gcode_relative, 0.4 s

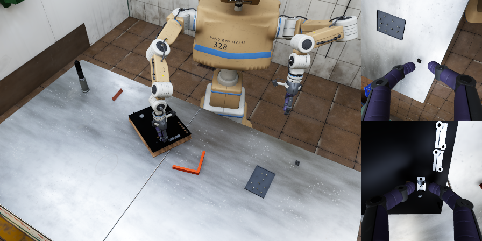R 525 -294 63, 3 4 -100, 75 66 5, 20, tips 0 -19 146, 0 18 147. L 431 270 262, 28 0 -96, -96 4 -28, 19, tips 0 18 146, 0 -18 147. Base. Camera 1446 -32 1270, -65 -12 -75, -17 98 0

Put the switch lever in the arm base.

T1 G91 G1 X0.0 Y-0.8 Z21.2 A0.0 B0.0 C0.0 S28.0
T1 M100 (thumb) 0.0 -4.4 0.0
T1 M100 (index) 0.0 4.4 0.1
T2 G91 G1 X0.0 Y0.0 Z0.0 A0.0 B0.0 C0.0 S19.1
